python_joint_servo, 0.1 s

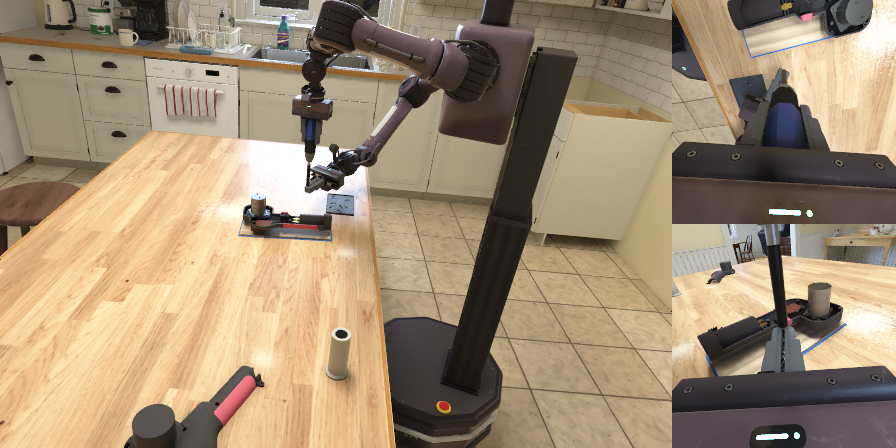R joints 52 26 -115 66 32 30 -113, 501 59 92, 26 96 -14, 97 -26 0, 1. L joints 106 22 -111 93 -72 14 75, 503 69 262, 1 -5 -100, 100 9 0, 32. Torso joints 803. Base. Camera -16 1325 725, 27 -83 -48, -93 -36 9
right.servo_j([0.909, 0.449, -2.000, 1.148, 0.552, 0.528, -1.980])
right.gripper.move(0.001)
left.servo_j([1.846, 0.389, -1.934, 1.615, -1.249, 0.250, 1.309])
left.gripper.move(0.032)
torso.move(0.803)
base.move(0.000, 0.000, 0.000)

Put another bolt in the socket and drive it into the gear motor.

right.servo_j([0.901, 0.447, -1.994, 1.139, 0.563, 0.539, -1.980])
right.gripper.move(0.016)
left.servo_j([1.844, 0.389, -1.935, 1.615, -1.248, 0.249, 1.308])
left.gripper.move(0.000)
